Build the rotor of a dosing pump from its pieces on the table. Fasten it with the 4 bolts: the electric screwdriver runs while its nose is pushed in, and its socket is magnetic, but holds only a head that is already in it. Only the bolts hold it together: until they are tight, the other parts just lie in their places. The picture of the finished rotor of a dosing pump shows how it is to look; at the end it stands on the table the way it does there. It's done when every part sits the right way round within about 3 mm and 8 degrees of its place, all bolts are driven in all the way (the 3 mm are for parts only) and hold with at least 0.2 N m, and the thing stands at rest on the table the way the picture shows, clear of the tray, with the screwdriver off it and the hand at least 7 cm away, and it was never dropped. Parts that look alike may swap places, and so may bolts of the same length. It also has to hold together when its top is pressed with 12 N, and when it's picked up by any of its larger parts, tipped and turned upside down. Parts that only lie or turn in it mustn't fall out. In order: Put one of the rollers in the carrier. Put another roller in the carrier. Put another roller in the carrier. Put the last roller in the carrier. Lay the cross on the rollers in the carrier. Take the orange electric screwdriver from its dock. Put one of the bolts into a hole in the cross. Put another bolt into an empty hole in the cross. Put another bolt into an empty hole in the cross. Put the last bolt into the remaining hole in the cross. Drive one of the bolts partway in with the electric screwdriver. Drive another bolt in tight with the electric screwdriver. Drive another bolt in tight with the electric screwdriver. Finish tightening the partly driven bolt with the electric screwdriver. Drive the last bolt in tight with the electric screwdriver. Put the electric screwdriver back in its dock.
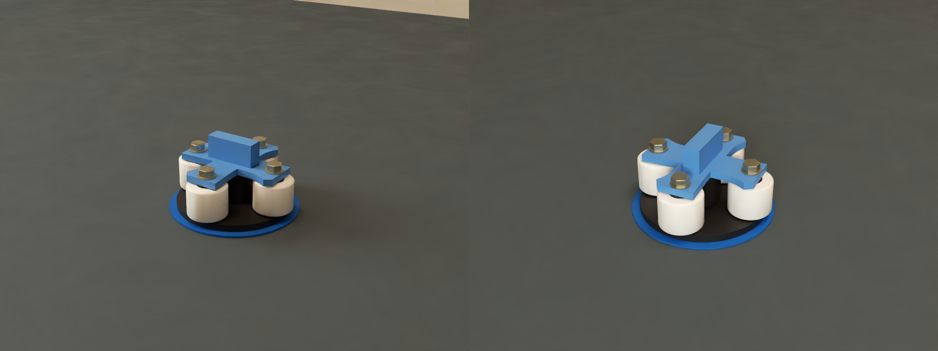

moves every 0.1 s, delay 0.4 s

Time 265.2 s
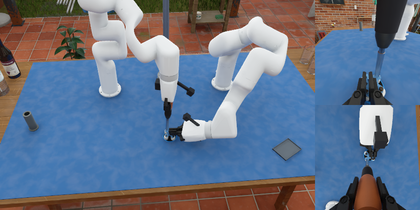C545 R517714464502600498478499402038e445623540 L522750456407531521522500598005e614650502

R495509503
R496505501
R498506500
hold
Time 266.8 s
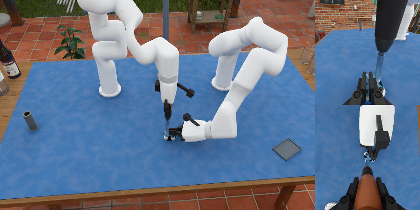C545 R517716464502600499478499402038e445624539 L522750456407531521522500598005e614650502

hold
hold
R499506501
hold
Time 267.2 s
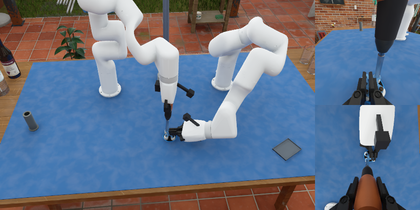C545 R517716464502600499479499402038e445624539 L522750456407531521522500598005e614650502

hold
R498506501500500500500
hold
hold
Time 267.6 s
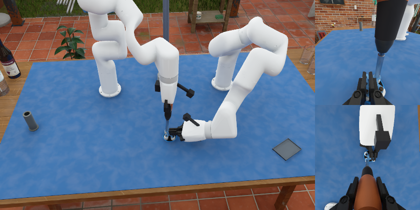C545 R517716464502600499478499402038e445624539 L522750456407531521522500598005e614650502

hold
hold
R499504501 L500501500
R499503501 L500502500
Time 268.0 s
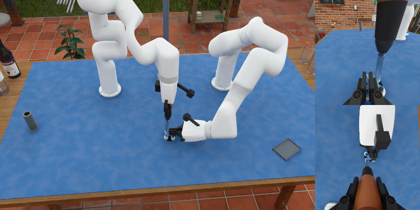C545 R517716464502600499478499402038e445624539 L522750456407531521522500598005e614650502

R499501501
R499499501 L500503500
R499499500
R498498500
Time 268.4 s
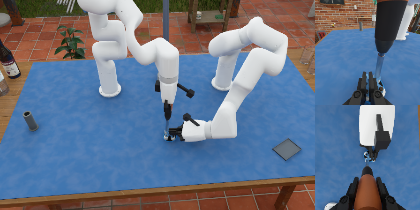C545 R517716464502600499478499402038e445624539 L522750456407531521522500598005e614650502

R499495500
R499492500
R501487500
R503485500
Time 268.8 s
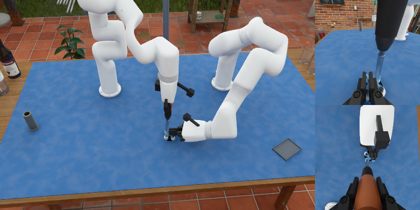C545 R517715464502600499478499402038e445623540 L522750456407531521522500598005e614650502

R511488502 L500500500
R520493504500500499500 L501496500
R521497506 L503495498
R516498504499500499500 L505496495
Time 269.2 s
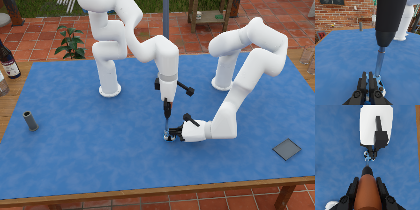C545 R517712464502600499478499402038e445623541 L522750456407531521522500598005e614650501

R508499502 L505499495
R504499501
hold
hold
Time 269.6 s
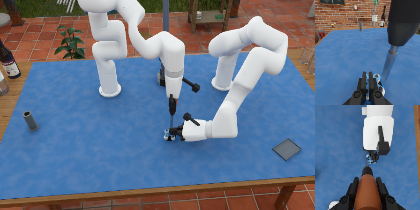C545 R524710465503600498478499402038e446624537 L523749455407531521522500598005e614650502

hold
hold
hold
hold
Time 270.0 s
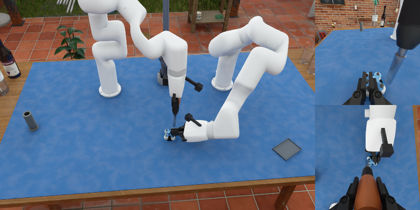C545 R525710466503600498478499402038e446624537 L524749454407531521522500598005e614650502

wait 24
R499500497 L497501503
R498502494 L494502506
R498505492 L494502506
R499507494 L498502501
R500506497 L501502499
R500504499 L500502500
R501502499
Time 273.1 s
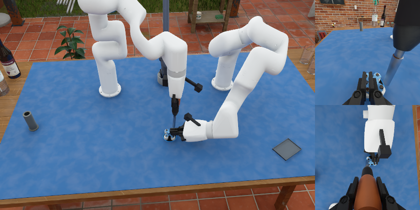C545 R525710464503600498478499402038e446624535 L522750456407531521522500598005e614650502

R501502500 L500501500
R500502500
R500504501
R500506500
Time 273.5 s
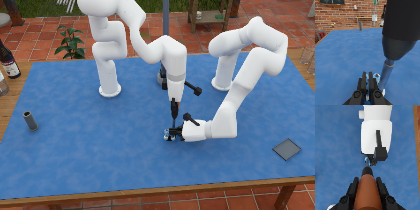C545 R525713463503600498478499402038e446624534 L522750456407531521522500598005e614650502

R500506500
R500505500
hold
hold
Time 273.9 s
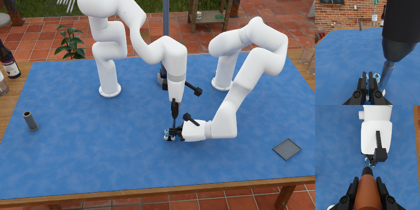C545 R525713463503600498478499402038e446624533 L522750456407531521522500598005e614650502

R501505501
R499503500
R498503500
R497503499
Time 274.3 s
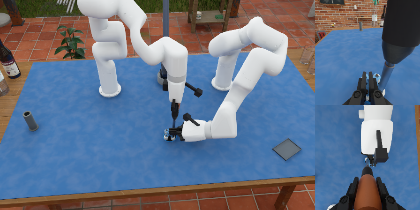C545 R525714463503600499478499402038e447624532 L522750456407531521522500598005e614650502

R498503498
R499502498
R499502499
R499500500
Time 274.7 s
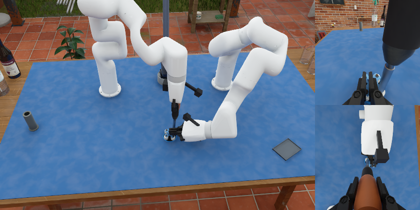C545 R525714463504600499478499402038e446624533 L522750456407531521522500598005e614650502

R499499500
R499499501
hold
hold
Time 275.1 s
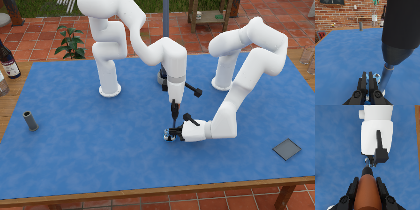C545 R525714463504600499478500402038e446624533 L522750456407531521522500598005e614650502

hold
hold
hold
hold
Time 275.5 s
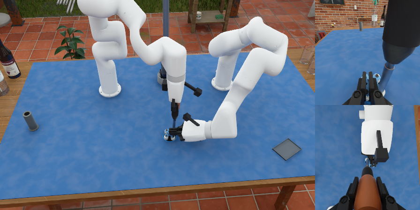C545 R525714463504600498478499402038e446624534 L522750456407531521522500598005e614650502

hold
hold
hold
hold
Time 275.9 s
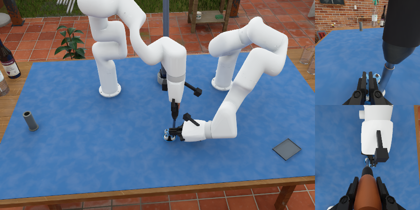C545 R525714463504600498478499402038e446624534 L522750456407531521522500598005e614650502

hold
hold
hold
hold
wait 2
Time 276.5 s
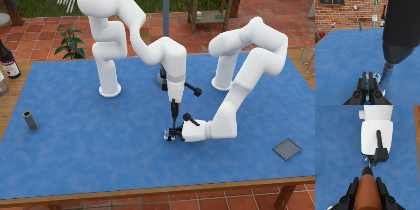C545 R525714463504600498478499402038e446624534 L522750456407531521522500598005e614650502

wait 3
R500500500
R499503500
R499505500
R499507500
R499507500
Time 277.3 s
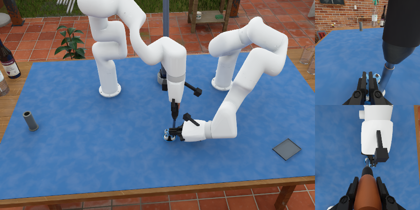C545 R525714463504600498478499402038e446624534 L522750456407531521522500598005e614650502

R499506500
R499506500
hold
hold
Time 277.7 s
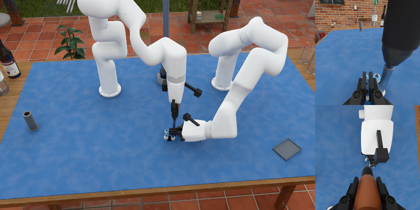C545 R525715463504600499478500402038e446624533 L522750456407531521522500598005e614650502

hold
hold
hold
hold
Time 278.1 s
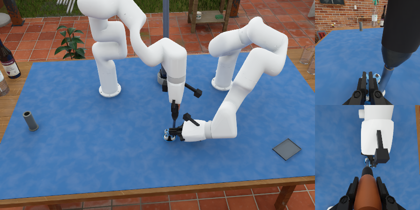C545 R525715463504600499478500402038e447624532 L522750456407531521522500598005e614650502

R498506501
hold
hold
R499505500
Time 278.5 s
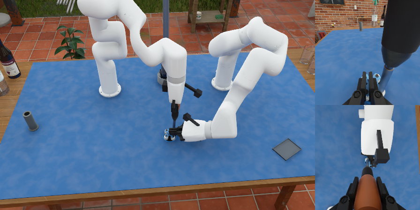C545 R525715463504600499478500402038e447624532 L522750456407531521522500598005e614650502

hold
hold
R499506501
hold
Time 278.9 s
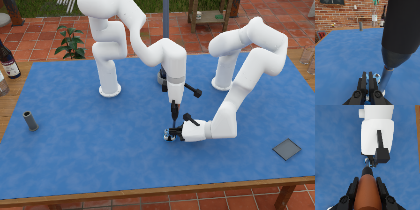C545 R525716463504600499478499402038e447624533 L522750456407531521522500598005e614650502

hold
hold
hold
R499506500
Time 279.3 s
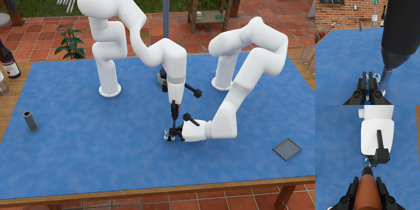C545 R525716463504600499478499402038e447624532 L522750456407531521522500598005e614650502

hold
hold
hold
hold
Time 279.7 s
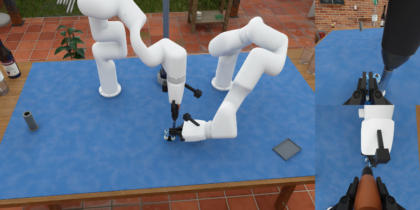C545 R525716463503600499478499402038e447625532 L522750456407531521522500598005e614650502

R499505501
hold
hold
hold
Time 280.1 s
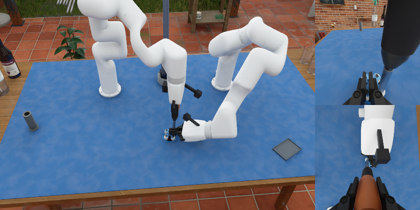C545 R525716463503600499478499402037e447625532 L522750456407531521522500598005e614650502

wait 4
R499504500 L500501500
R499502500 L500502500
R499501500
R499500500 L500503500
R499499500
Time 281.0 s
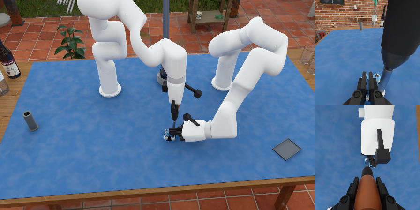C545 R525716463503600498478499402037e447624532 L522750456407531521522500598005e614650502

R499498500
R500495500
R500491500
R499486500
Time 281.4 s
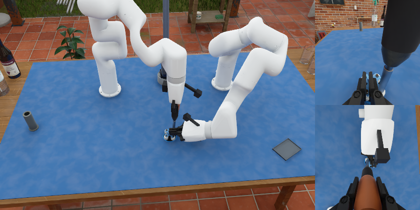C545 R525715463503600499478499402037e447624533 L522750456407531521522500598005e614650502

R498484500
R489483504500500499500
R478482507
R466481509500499499500
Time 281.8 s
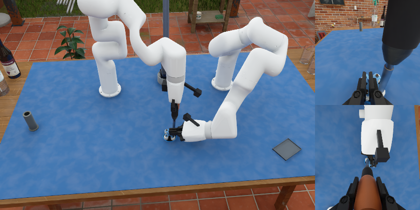C545 R525713463504600498478499402037e446624534 L522750456407531521522500598005e614650502

R456483510501497499500
R451485506500496499500
R448489505500495500500
R447491503500494501500
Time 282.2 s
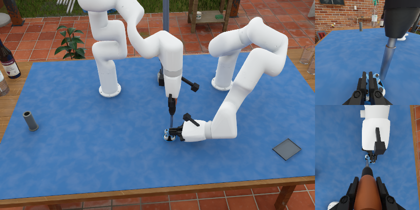C545 R520707465504600498478499402037e445623542 L522750456407531521522500598005e614650502

R446493502501494501500
R445493502501494501500 L500499500
R447494503500494500500 L501495500
R446493502500495500500 L509489498
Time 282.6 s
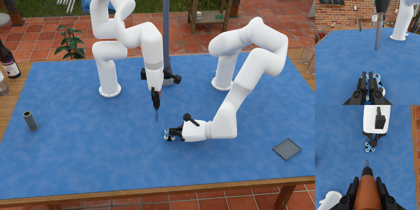C545 R498701468506600498484499401037e441625562 L522750456407530521522500598005e614650502

R445494502500495501500 L518483495
R446494502500494501500 L531482491
R446494502500494501500 L540482492500500498500
R447493503501494500500 L547483492499500494500
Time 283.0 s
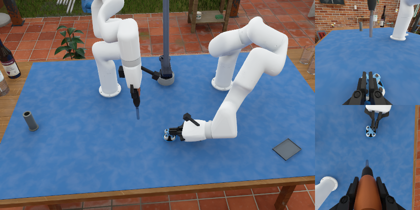C545 R476699469506600498493499400037e439628572 L523749456407531521522500598005e614649503

R446492503500494500500 L548481493497501489540
R446491502500494500500 L541482497497501487540
R446491501500494501500 L531483499497501487540
R446492501500494501500 L521488501498501490540
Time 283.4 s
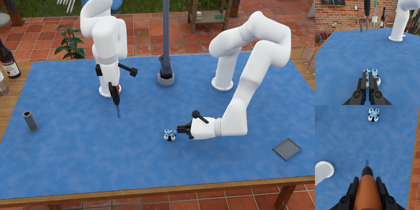C545 R454697470505600499502499400037e438630577 L536742453408533520521500598005e617642510

R446493501500494501500 L513491500499501493539
R448492501500494500500 L507497501500500496500
R448491501500494500500
R447491501500495500500
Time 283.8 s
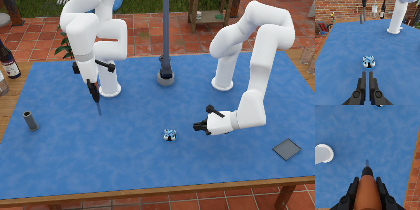C545 R431694471506600500511499401037e438630577 L552735452415550518521500598015e614634521

R447492501500494501500
R447493501500494501500
R446492502500494501500
R447493503500495500500
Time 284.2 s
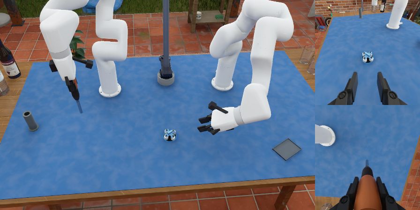C545 R410691471506600500519499402037e437628573 L554733452418554518521500598050e613633523

R447493503500494500500
R449493501500494500500
R447493501500494501500
R447495501500494501500
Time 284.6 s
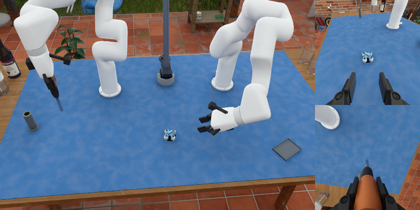C545 R387688472506600501528499404037e434625564 L554733452418554518522500598049e613633523

R449499500500494500500
R458507500500496500500
R471516500500497500500
R485518500
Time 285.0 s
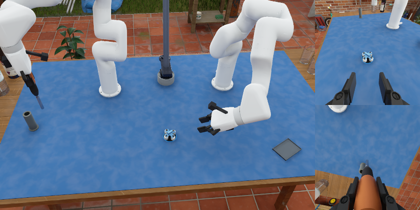C545 R365685473506600501536499407037e431623552 L554733452418554518522500598049e613633523

R494514500
R499506500
hold
R501499499
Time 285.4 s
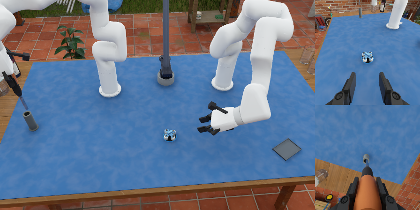C545 R350690473506600502542499409037e427624540 L554733452418554518522500598049e613633523

hold
hold
hold
hold
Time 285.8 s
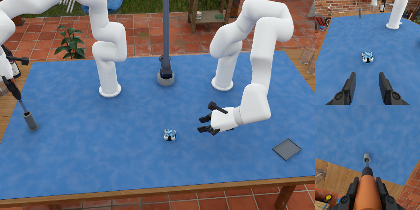C545 R349693473506600502542499409037e427623540 L554733452418554518522500598049e613633523

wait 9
R500503501
R499508501
R499517501
R499525501
R500529501
R500529500
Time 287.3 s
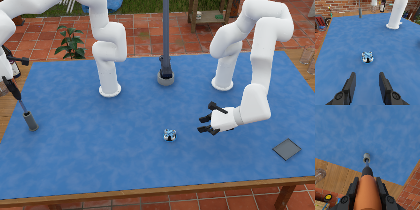C545 R349694473506600502542499409037e427624540 L554733452418554518522500598049e613633523

R500524499
R499519500
R499515500
R500513500
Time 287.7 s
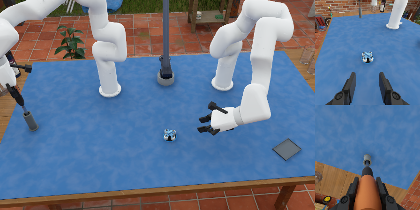C545 R349706473506600502542499409037e427624538 L554733452418554518522500598049e613633523

R501511500
R500510500
R500510500
R500510500
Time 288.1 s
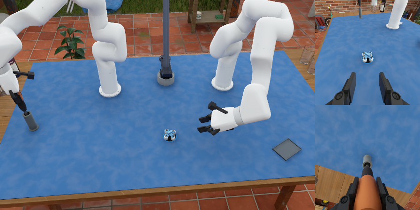C545 R348713473506600502542499409037e426624536 L554733452418554518522500598049e613633523

R500509501
R499507500
R499504500
hold
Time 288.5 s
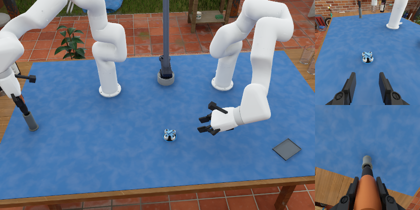C545 R349718473506600502542499409037e426624534 L554733452418554518522500598049e613633523

hold
hold
hold
R499500500500500501523
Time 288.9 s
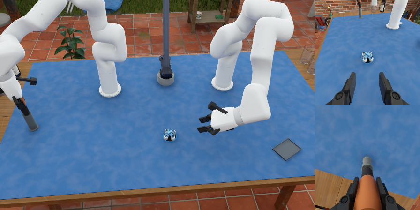C545 R349720473507600502542499409037e425624533 L554733452418554518522500598049e613633523

hold
hold
hold
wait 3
R501498500
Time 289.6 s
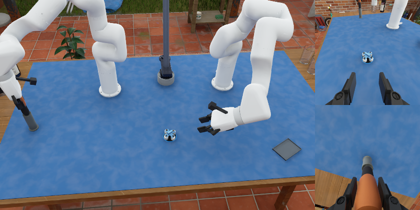C545 R348720473506600502542499409055e425624534 L554733452418554518522500598049e613633523

R500495500
R500487499
R500480499
R500471499
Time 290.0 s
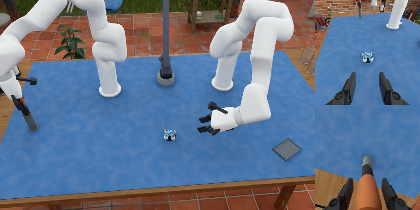C545 R348720473506600502542499409060e426624534 L554733452418554518522500598049e613633523

R501467501500500500500
R500466500
R499471500
R500480499
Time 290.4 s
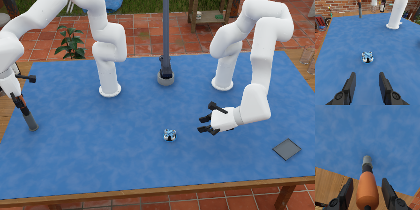C545 R348714473505600502542499409060e426624537 L554733452418554518522500598049e613633523

R499486499
R500494500
R500498500
hold
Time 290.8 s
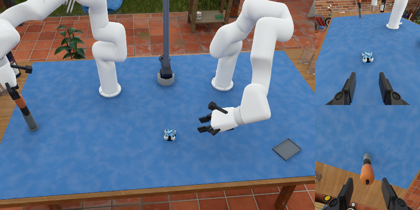C545 R349701473505600501542499409060e427624540 L554733452418554518522500598049e613633523

hold
hold
hold
hold
